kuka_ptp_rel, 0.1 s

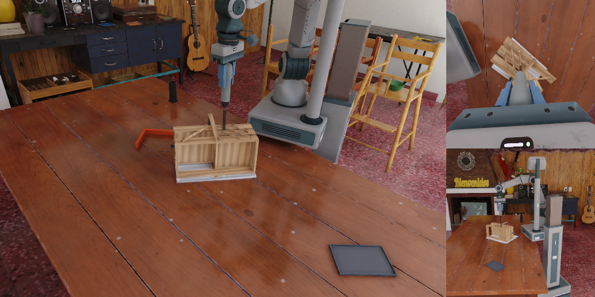R joints -118 20 -51 98 16 70 72, 161 456 337, 0 0 -100, 15 99 0, 35. Torso joints 505. Base. Camera -252 1337 679, 36 -77 -52, -89 -45 4

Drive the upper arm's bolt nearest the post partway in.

GRIP(0.1)
